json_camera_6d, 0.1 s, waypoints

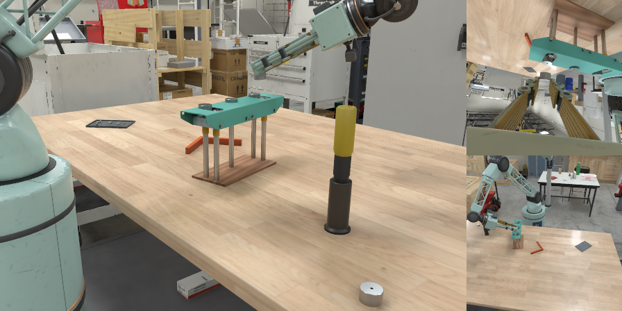R 78 -229 1131, -79 33 51, -44 27 -86, 30. Base. Camera 371, 0 -96 -30
{"arm": {"position": [0.078, -0.229, 1.131], "rotation": [0.420, 0.905, 0.072, -0.438, 0.272, -0.857], "gripper": 0.030}, "base": [0.000, 0.000, 0.000]}

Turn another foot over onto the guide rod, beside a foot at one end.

{"arm": {"position": [0.092, -0.197, 1.124], "rotation": [0.347, 0.931, 0.117, -0.433, 0.269, -0.860], "gripper": 0.000}, "base": [0.000, 0.000, 0.001]}
